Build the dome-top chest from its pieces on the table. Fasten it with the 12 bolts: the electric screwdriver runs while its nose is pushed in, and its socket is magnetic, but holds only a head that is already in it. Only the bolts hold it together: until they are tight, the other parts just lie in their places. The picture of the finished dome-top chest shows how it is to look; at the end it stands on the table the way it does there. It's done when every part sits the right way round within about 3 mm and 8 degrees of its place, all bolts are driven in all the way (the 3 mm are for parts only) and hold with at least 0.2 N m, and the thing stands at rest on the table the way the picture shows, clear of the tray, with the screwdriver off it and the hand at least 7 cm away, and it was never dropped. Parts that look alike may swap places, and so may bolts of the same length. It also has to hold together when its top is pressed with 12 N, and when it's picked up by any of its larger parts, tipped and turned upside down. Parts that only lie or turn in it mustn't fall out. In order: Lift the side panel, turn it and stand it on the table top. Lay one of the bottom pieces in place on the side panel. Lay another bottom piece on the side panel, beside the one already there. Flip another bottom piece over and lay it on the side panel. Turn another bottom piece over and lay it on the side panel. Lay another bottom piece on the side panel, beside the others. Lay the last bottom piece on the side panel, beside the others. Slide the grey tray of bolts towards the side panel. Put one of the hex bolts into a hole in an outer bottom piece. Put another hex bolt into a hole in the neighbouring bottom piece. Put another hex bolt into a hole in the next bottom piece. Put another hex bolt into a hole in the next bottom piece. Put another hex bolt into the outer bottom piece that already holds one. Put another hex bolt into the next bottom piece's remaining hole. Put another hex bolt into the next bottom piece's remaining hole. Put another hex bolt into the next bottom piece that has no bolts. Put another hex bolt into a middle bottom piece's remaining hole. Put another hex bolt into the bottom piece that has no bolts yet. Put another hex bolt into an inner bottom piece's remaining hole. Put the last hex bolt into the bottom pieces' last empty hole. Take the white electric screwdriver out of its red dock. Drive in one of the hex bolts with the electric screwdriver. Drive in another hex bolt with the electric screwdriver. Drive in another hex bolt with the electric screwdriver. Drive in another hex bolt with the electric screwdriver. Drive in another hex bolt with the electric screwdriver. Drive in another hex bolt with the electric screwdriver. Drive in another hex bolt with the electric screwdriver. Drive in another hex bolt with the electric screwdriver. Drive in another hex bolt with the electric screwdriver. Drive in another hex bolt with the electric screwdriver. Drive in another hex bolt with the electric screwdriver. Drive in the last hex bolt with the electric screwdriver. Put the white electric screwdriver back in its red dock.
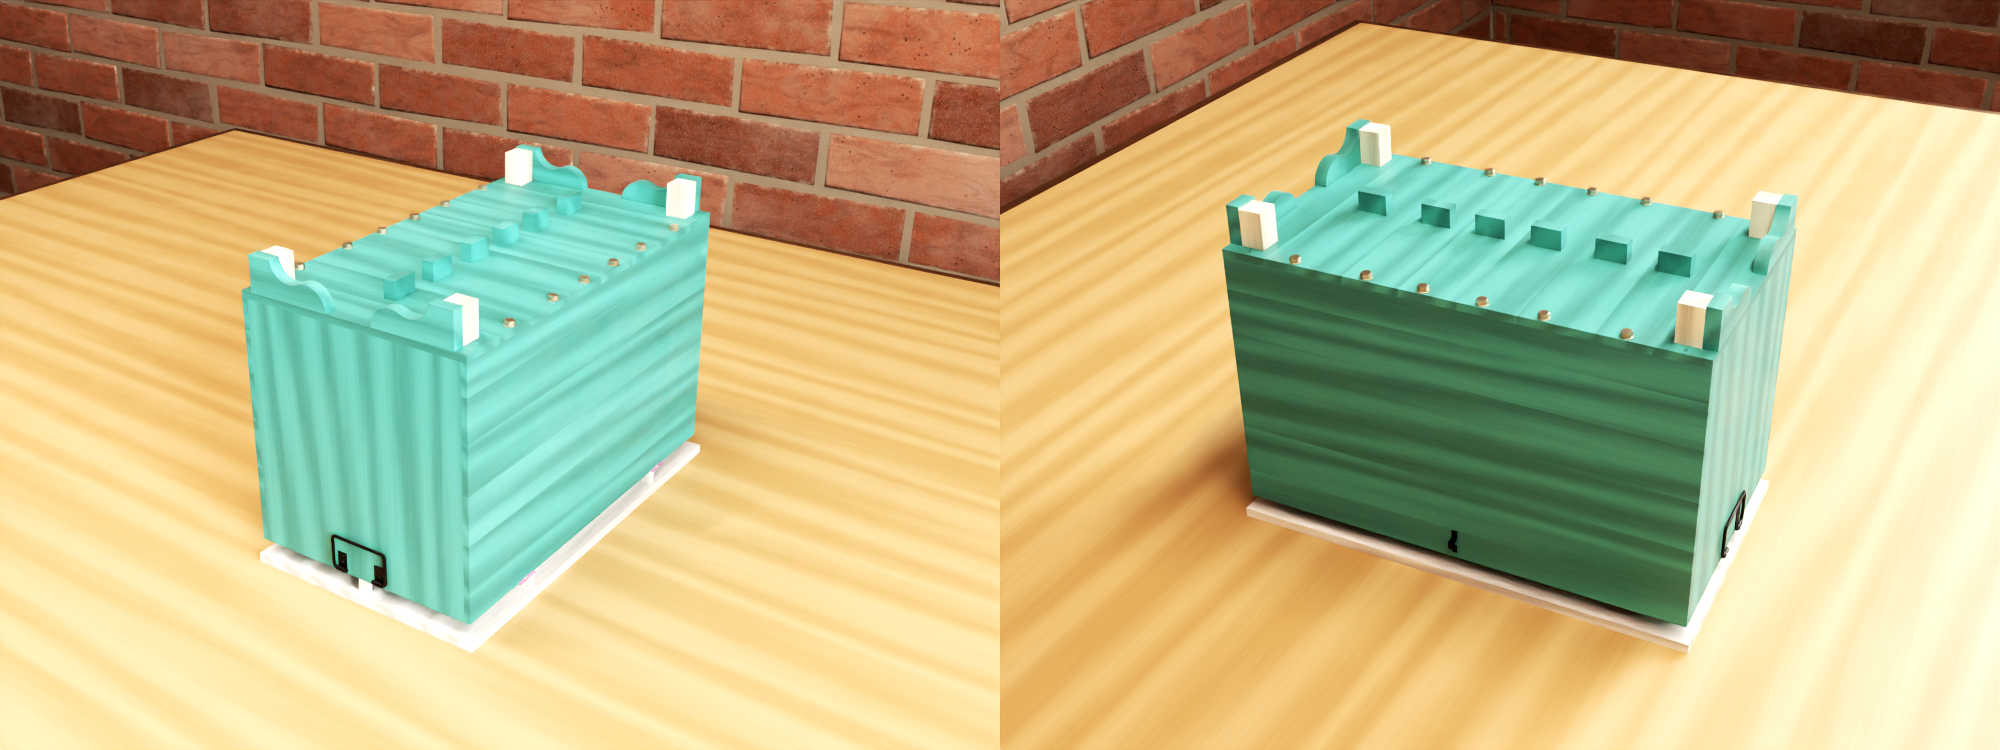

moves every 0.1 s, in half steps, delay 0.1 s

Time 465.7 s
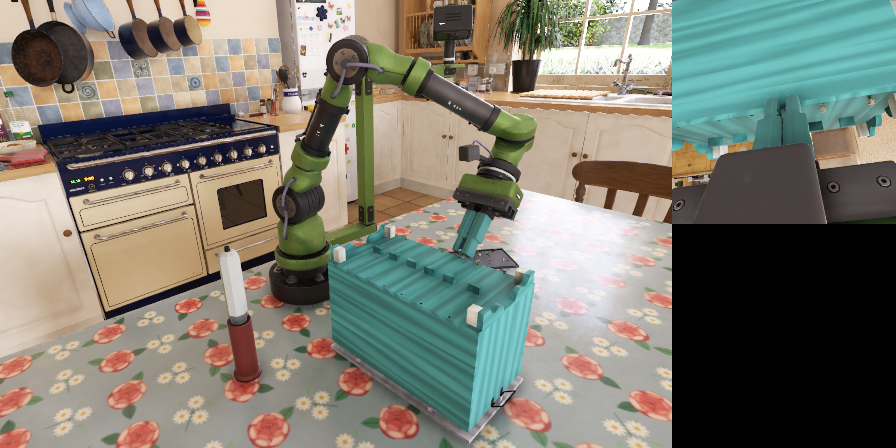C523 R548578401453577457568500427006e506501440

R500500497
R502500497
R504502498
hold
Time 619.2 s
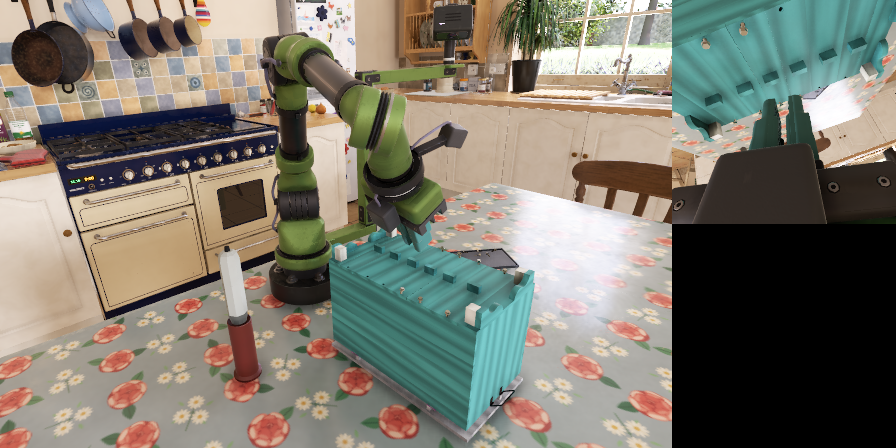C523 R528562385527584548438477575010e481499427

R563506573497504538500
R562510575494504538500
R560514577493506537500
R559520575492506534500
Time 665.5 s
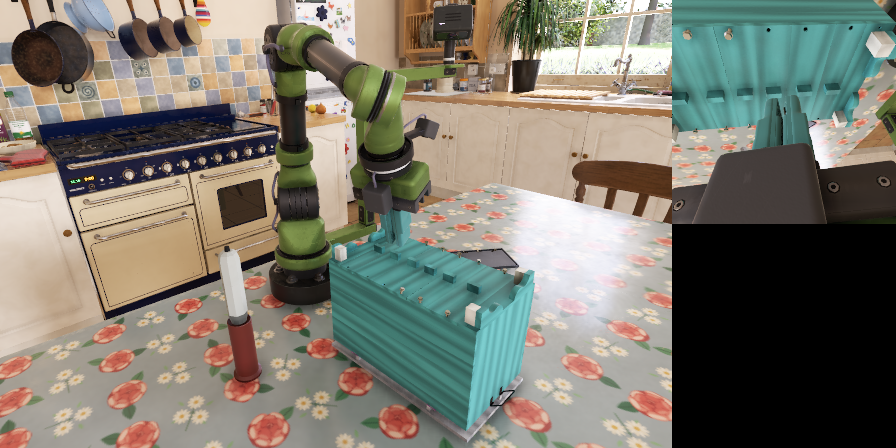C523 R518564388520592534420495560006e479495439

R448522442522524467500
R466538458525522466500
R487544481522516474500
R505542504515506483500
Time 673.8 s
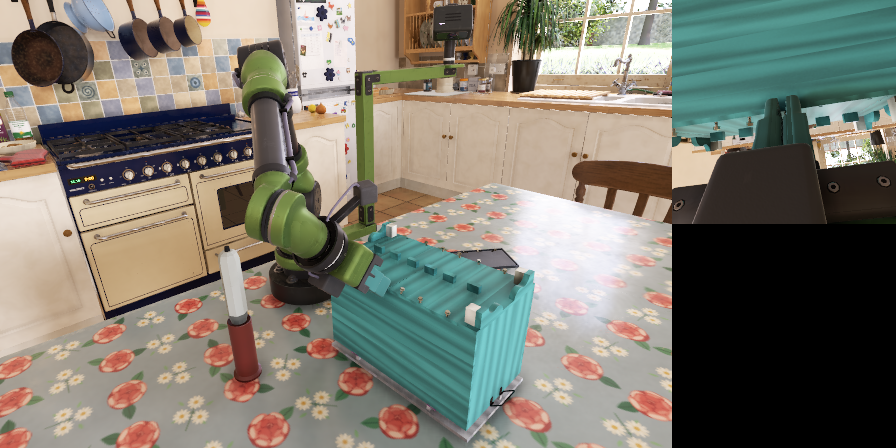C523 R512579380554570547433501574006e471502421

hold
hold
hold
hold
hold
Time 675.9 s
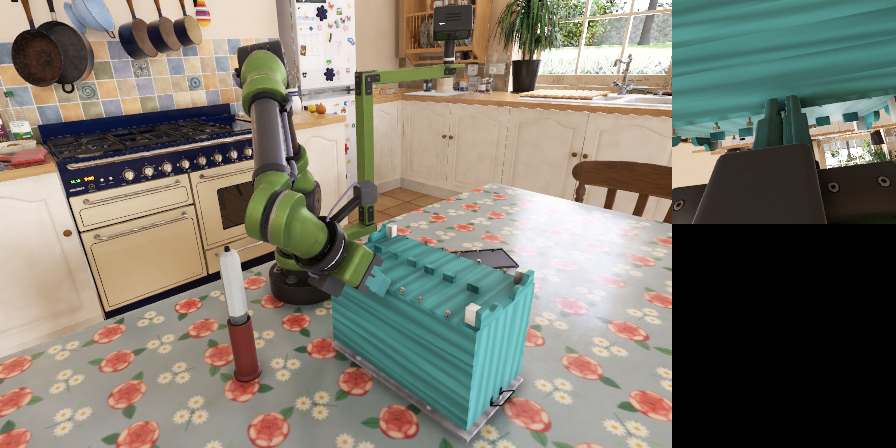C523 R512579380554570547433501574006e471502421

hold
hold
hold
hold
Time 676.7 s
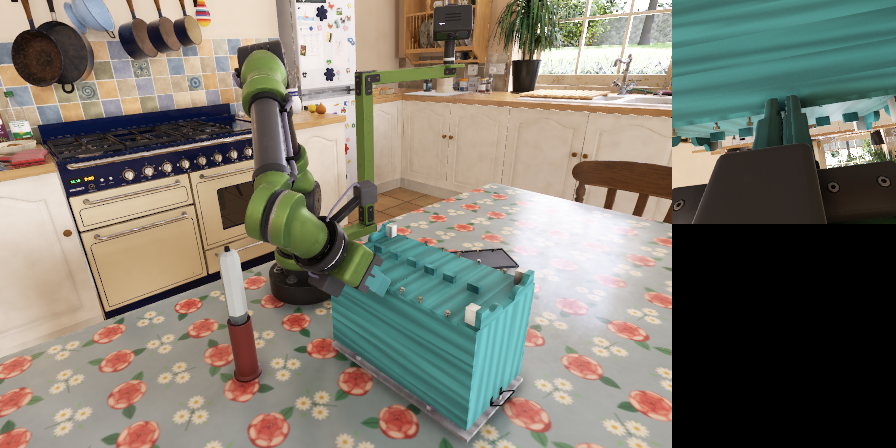C523 R512579380554570547433501574006e471502421

hold
hold
hold
hold
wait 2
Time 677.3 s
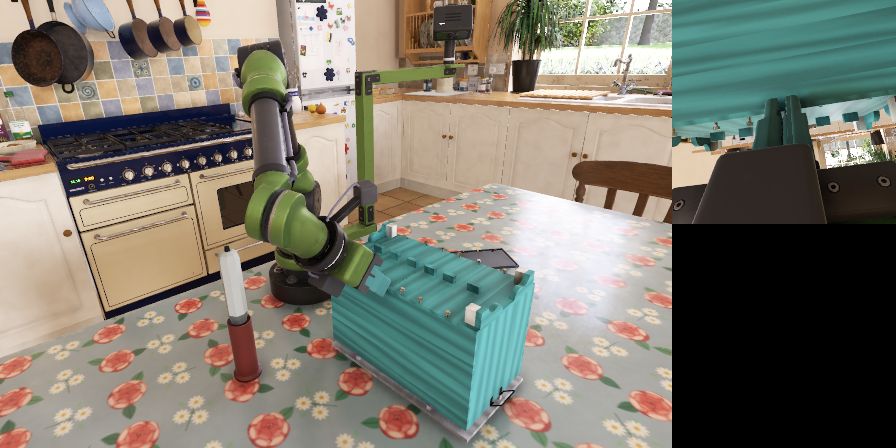C523 R512579380554570547433501574006e471502421

hold
hold
hold
hold
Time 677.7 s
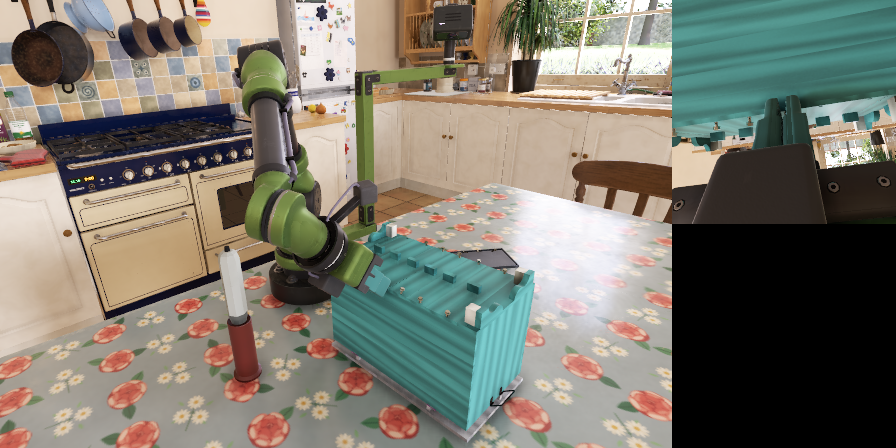C523 R512579380554570547433501574006e471502421

hold
hold
hold
hold
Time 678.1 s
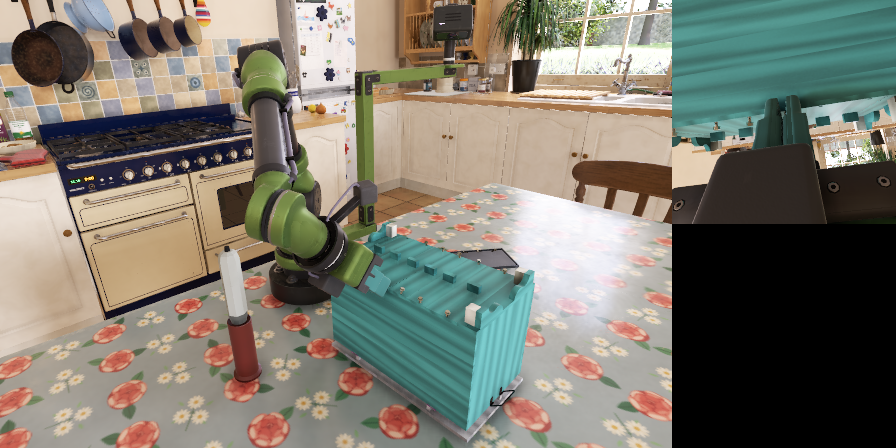C523 R512579380554570547433501574006e471502421

hold
hold
hold
hold
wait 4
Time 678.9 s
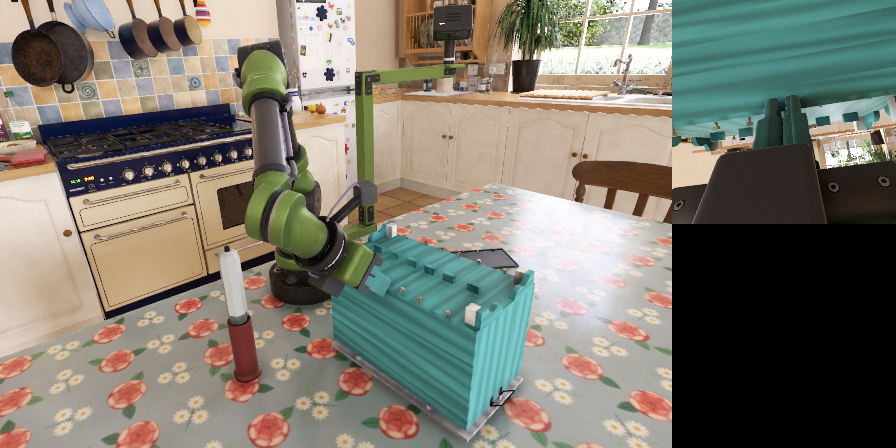C523 R512579380554570547433501574006e471502421

hold
hold
hold
hold
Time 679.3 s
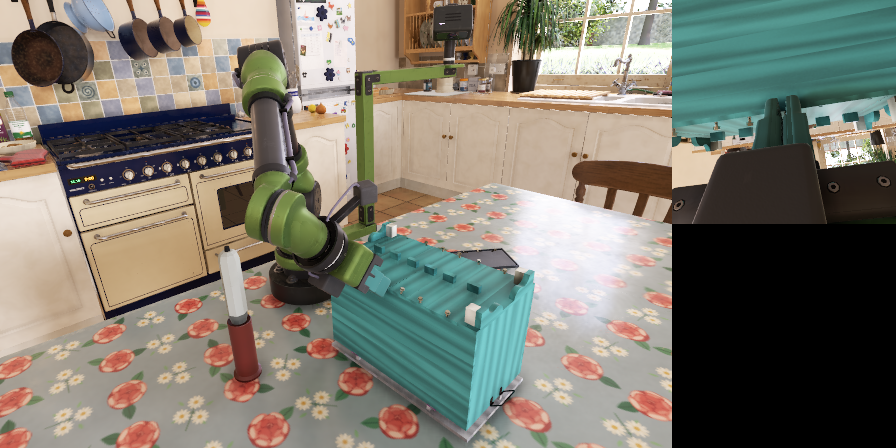C523 R512579380554570547433501574006e471502421

hold
hold
hold
hold
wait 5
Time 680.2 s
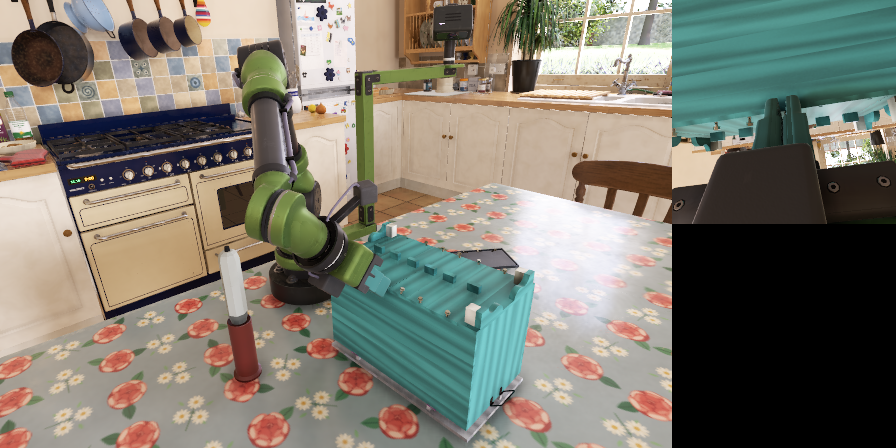C523 R512579380554570547433501574006e471502421

hold
hold
hold
hold
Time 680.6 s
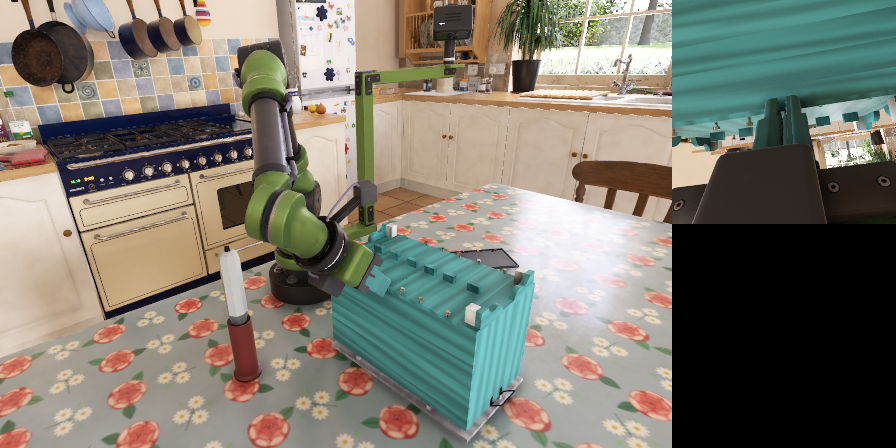C523 R512579380554570547433501574006e471502421

hold
hold
hold
hold
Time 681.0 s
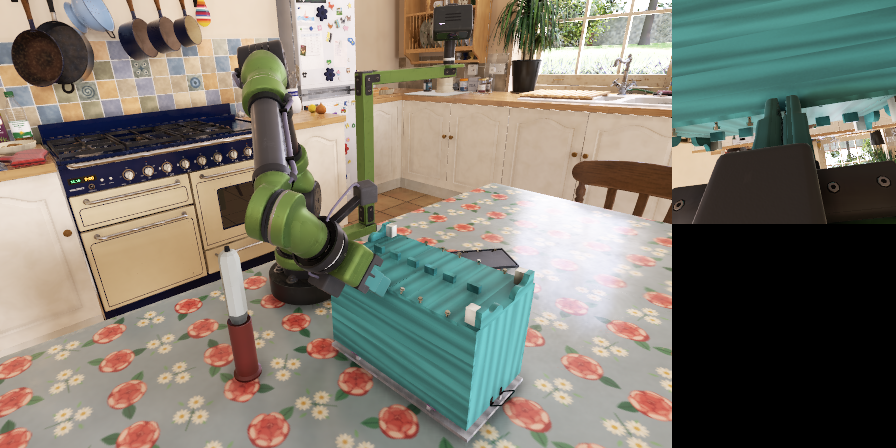C523 R512579380554570547433501574006e471502421

hold
hold
hold
hold
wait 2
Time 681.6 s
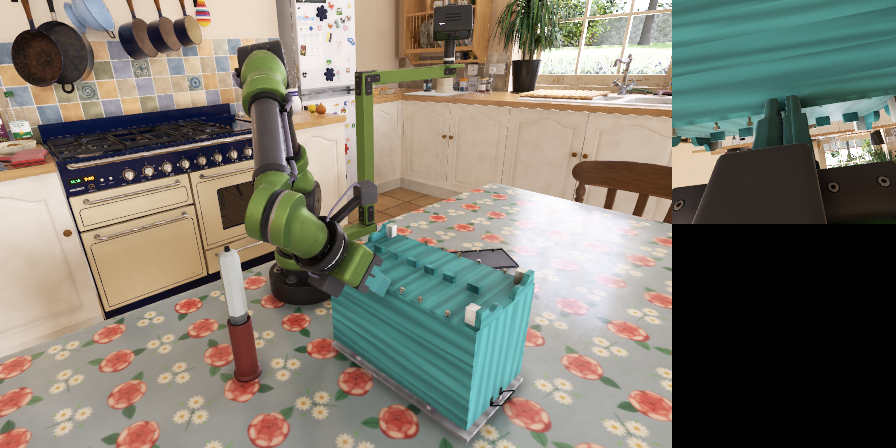C523 R512579380554570547433501574006e471502421

hold
hold
hold
hold
hold
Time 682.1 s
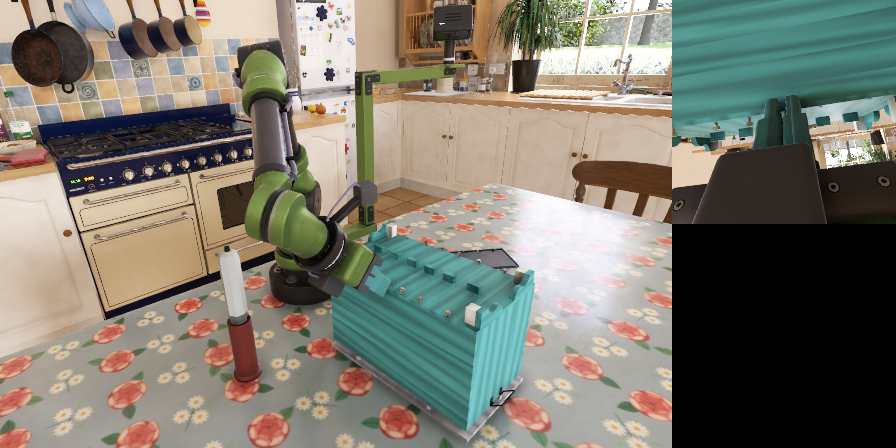C523 R512579380554570547433501574006e471502421

hold
hold
hold
hold
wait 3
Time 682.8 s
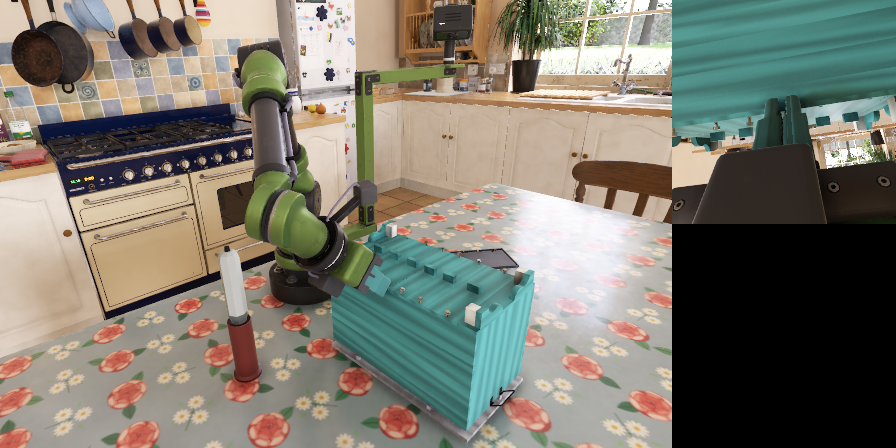C523 R512579380554570547433501574006e471502421

hold
hold
hold
hold
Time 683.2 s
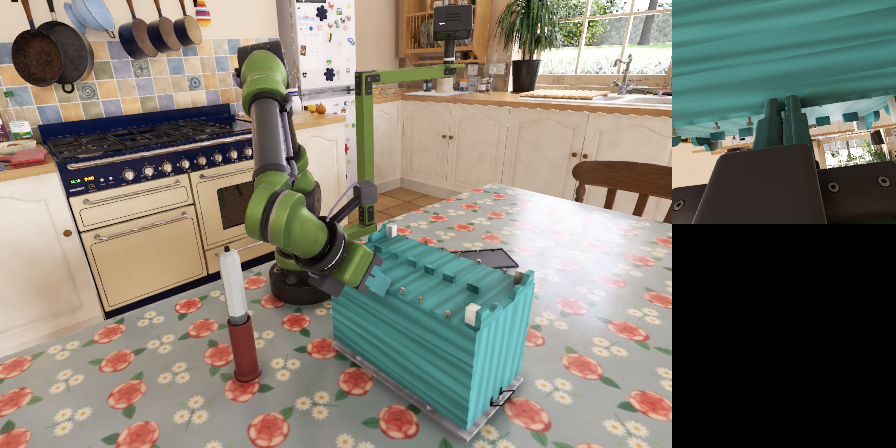C523 R512579380554570547433501574006e471502421

hold
hold
hold
hold
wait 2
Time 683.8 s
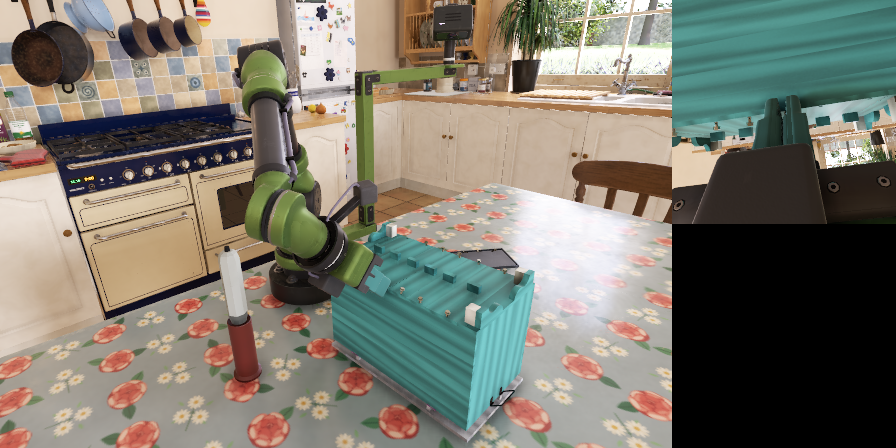C523 R512579380554570547433501574006e471502421

hold
hold
hold
hold
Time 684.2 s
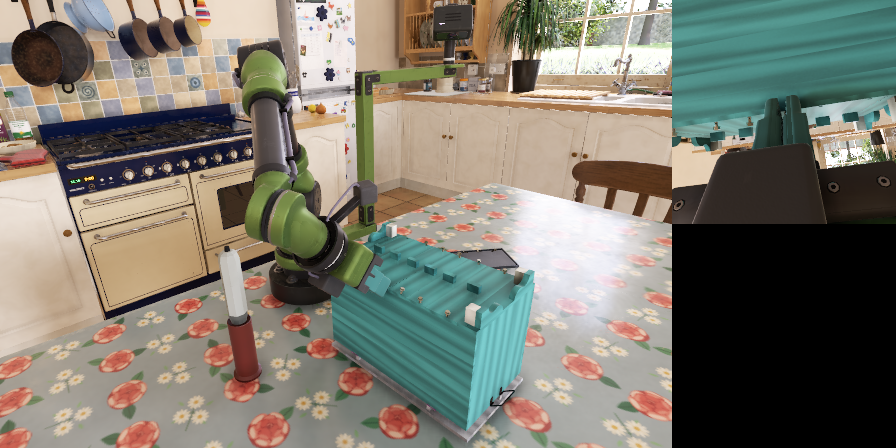C523 R512579380554570547433501574006e471502421

hold
hold
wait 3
R500500500500500500515
R500500500500500500504
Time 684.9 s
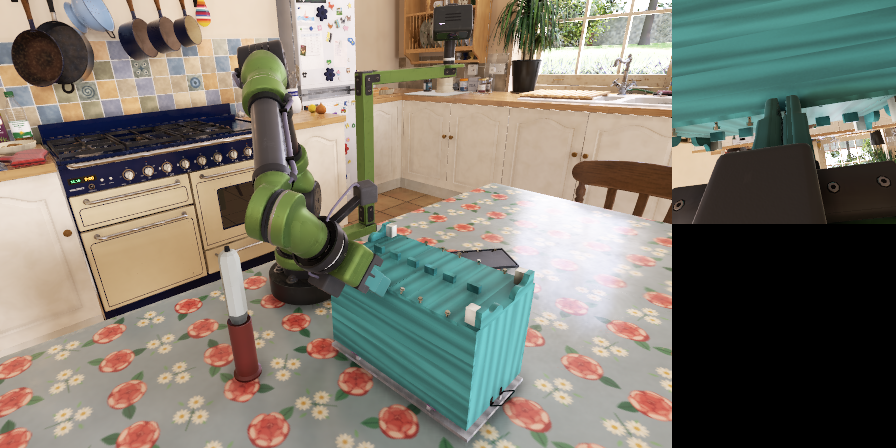C523 R512579380554570547433501574006e471502421

hold
hold
hold
hold
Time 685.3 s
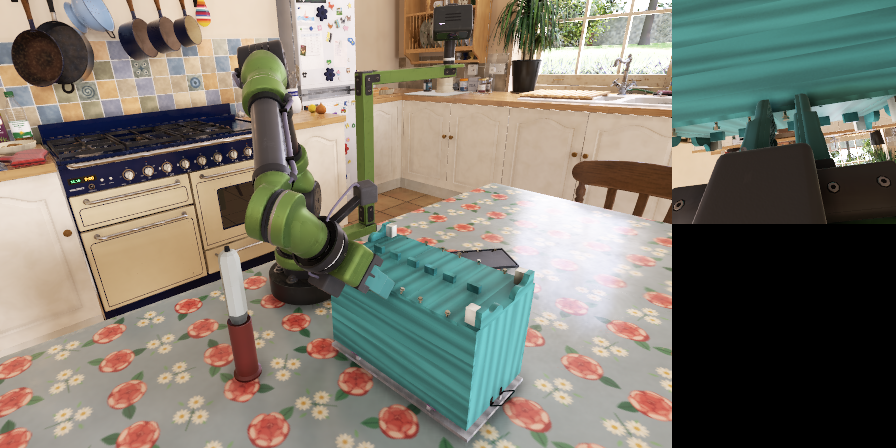C523 R512579380554570547433501574021e471502421

hold
hold
hold
hold
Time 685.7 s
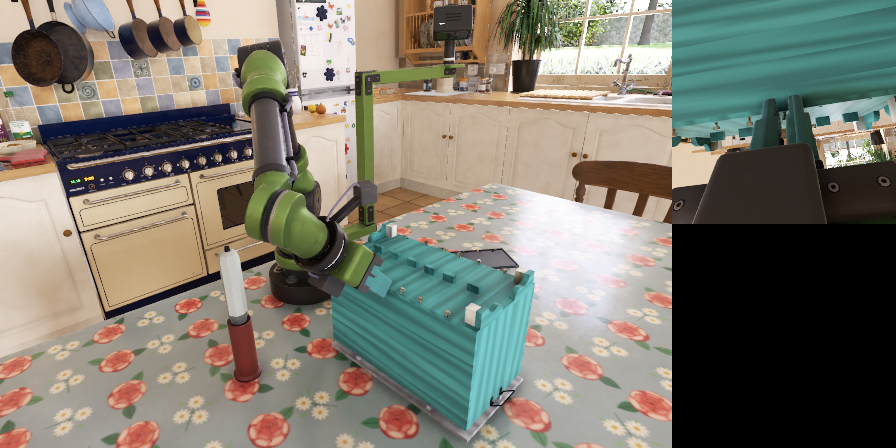C523 R512579380554570547433501574010e471502421

hold
hold
hold
hold
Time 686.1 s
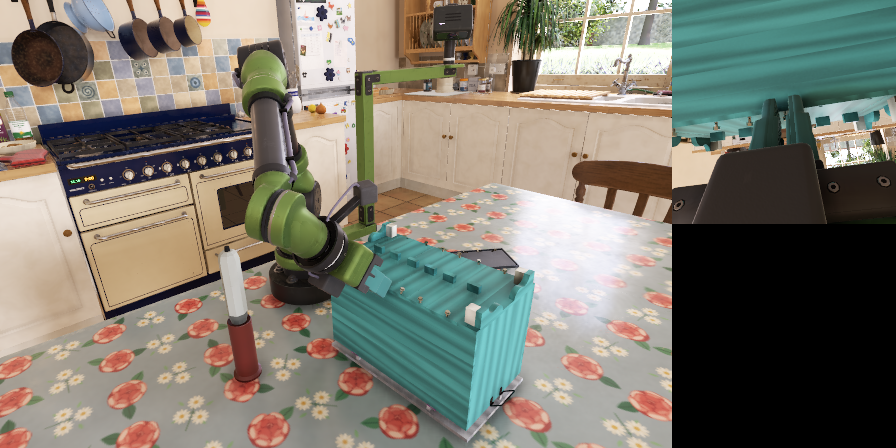C523 R512579380554570547433501574010e471502421

hold
hold
hold
hold
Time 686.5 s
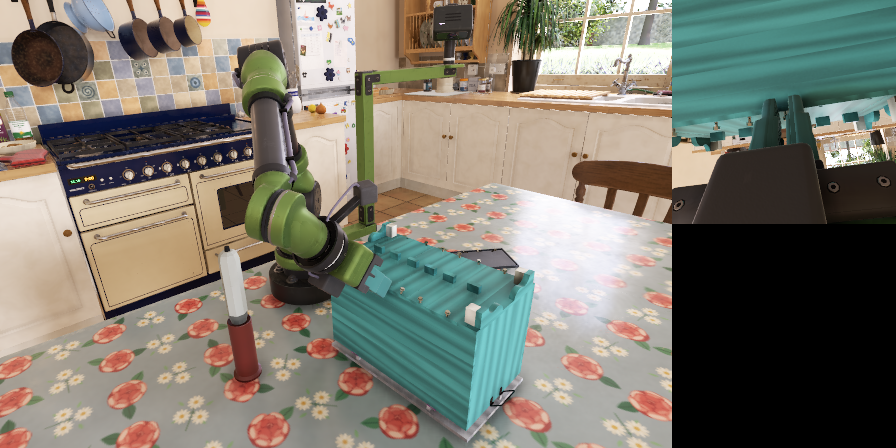C523 R512579380554570547433501574010e471502421

R498488496
R490470490
R494448495500498503509
R507432508499492504500
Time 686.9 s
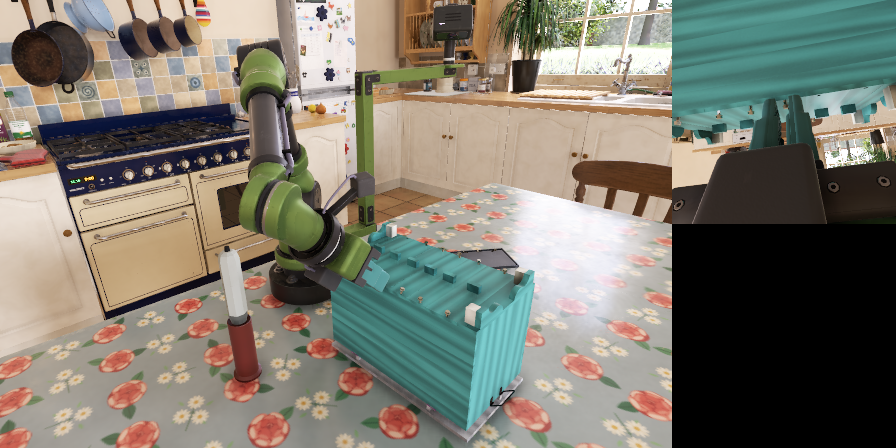C523 R511574379553570547433501574010e471502421

R532436531499484509500
R556458556496478512500
R571480572496476512500
R574494579496476512500
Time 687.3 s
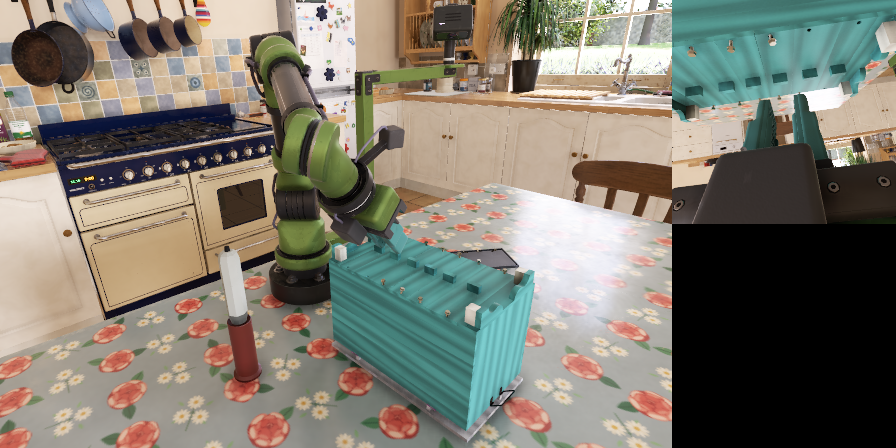C523 R519563387542575552424498565019e474498428

R575502580496476512500
R574506582495476511500
R571510582493476510500
R567514581493476510500
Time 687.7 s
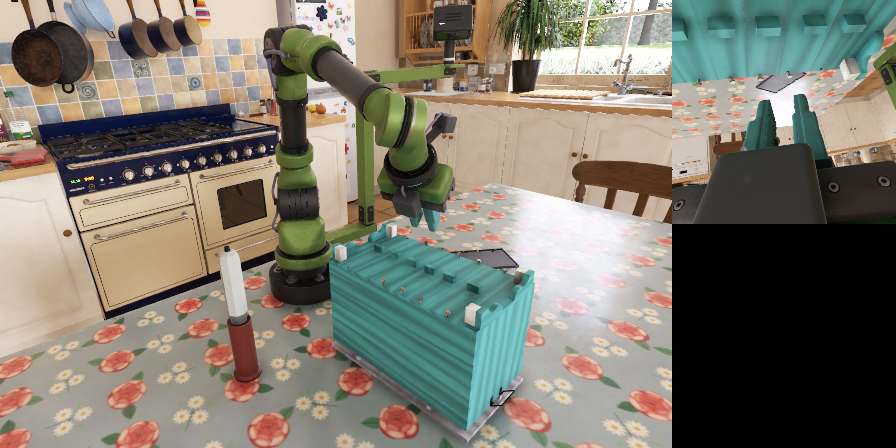C523 R535564405526580555414493551019e480496436

R564522579491476509500
R563528580490478507500
R560532581490478507500
R557536581488478506500
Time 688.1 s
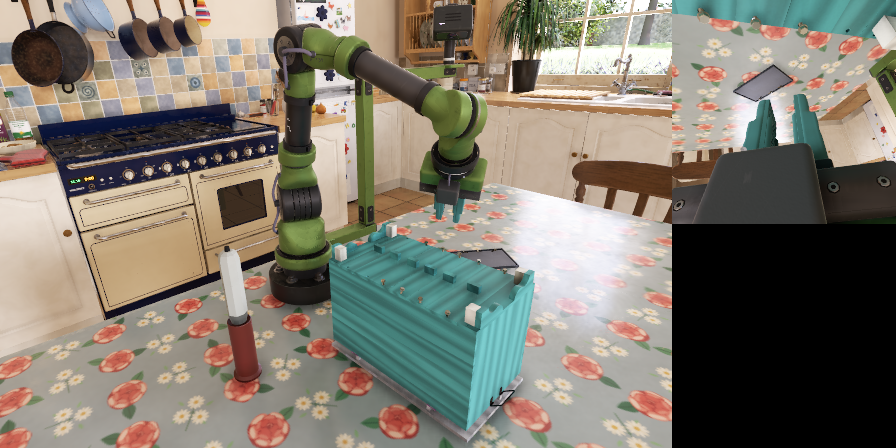C523 R548569423511585552407490536019e485495439

R553540583486478505500
R550542584485478504500
R549542585484480501500e531508491
R548544587484480501500
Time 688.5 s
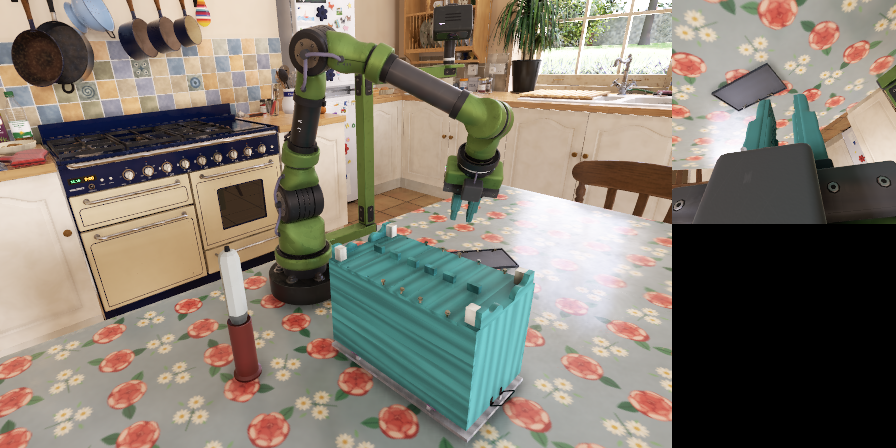C523 R559577441499590544403489521019e491496439

R546544586483482500500
R543544586481482499500
R540546584479482495500
R537546584479482492500
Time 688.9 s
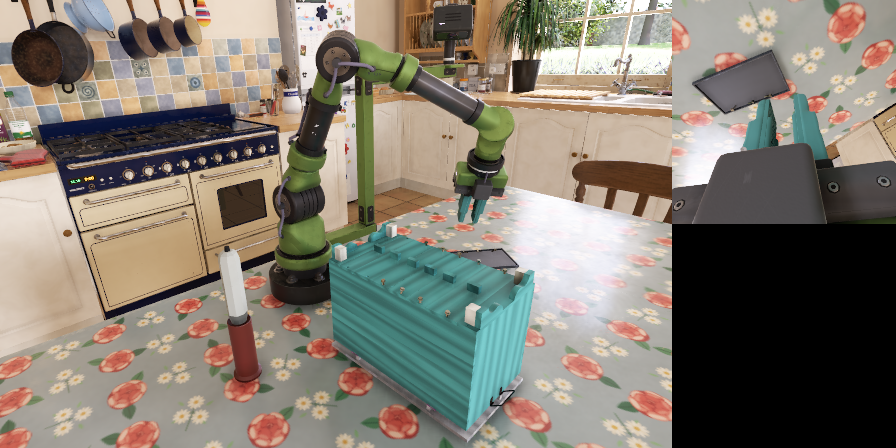C523 R569587460494595531401491509019e500499438

R536548583479482492500
R534550582476484492500
R530556574476486492500
R526564563477486491500
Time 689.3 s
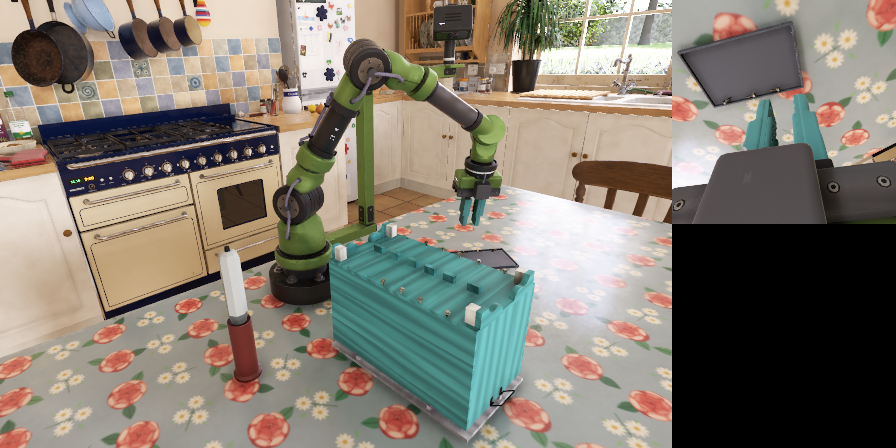C523 R576598478496599514400497497019e513503444

R518564543479488492500
R507556520485494494500
R502538504492498497500
R500518497
